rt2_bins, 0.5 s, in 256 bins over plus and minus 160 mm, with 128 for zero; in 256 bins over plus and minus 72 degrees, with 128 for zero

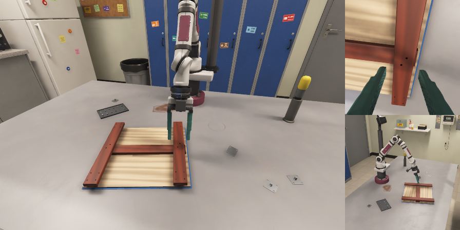R 437 45 73, 30 4 -95, -29 96 -5, 54. Camera 867 158 434, -81 -26 -52, -29 96 -2

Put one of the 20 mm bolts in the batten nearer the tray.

0 125 121 130 129 129 125 44
